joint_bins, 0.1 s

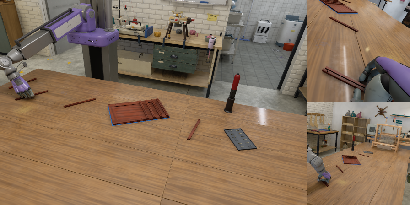R joints 11 73 209 34 -80 -69, 675 -9 -2, -35 7 -93, 53 83 -14, 6, tips 18 30 104, 18 65 104, 6 37 87, -8 31 78, -18 32 71. Torso joints 655. Base. Camera 1566 971 663, -83 -20 -52, -27 96 5

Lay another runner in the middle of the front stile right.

128 128 128 128 128 128 14 128 129 128 128 126 127 128 128 128 128 128 128 128 128 128 128 128 128 128
